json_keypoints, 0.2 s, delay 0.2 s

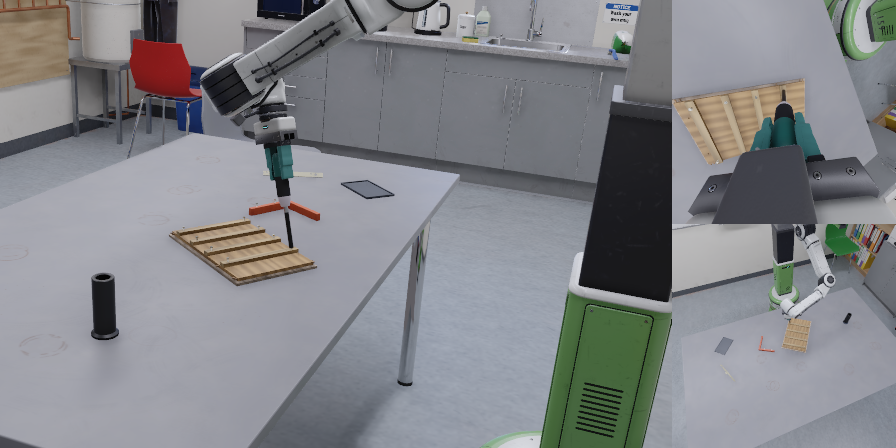R 647 -228 184, -28 18 -94, -84 43 33, 31. Base. Camera -11 1332 682, 30 -89 -34, -94 -34 7
{"arm": {"points": [680.1, -250.3, 297.2, 667.8, -239.2, 175.6, 625.3, -217.3, 192.5]}, "base": [0.0, 0.0, 0.000]}

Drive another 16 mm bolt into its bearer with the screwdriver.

{"arm": {"points": [698.5, -259.6, 290.9, 666.2, -238.1, 177.0, 649.9, -229.7, 184.9]}}
